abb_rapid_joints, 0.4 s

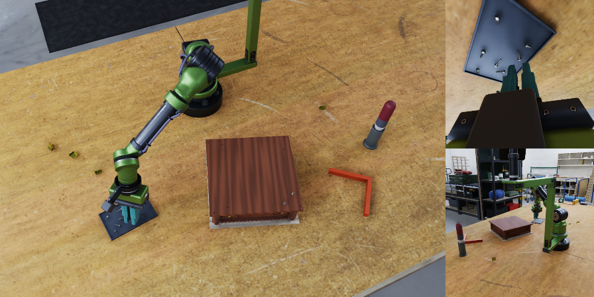R joints 11 50 -50 95 44 52 121, 373 -361 37, 21 -17 -96, 63 78 0, 11. Camera 943 -341 1097, -53 24 -81, 41 91 1
MoveAbsJ [10.5,50.2,-49.6,94.5,43.8,52.2,121.3], vmax, fine, tool0;
g_MoveTo 11.3;

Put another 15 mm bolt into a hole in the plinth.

MoveAbsJ [11.4,51.2,-48.1,94.4,45.9,50.5,120.0], vmax, fine, tool0;
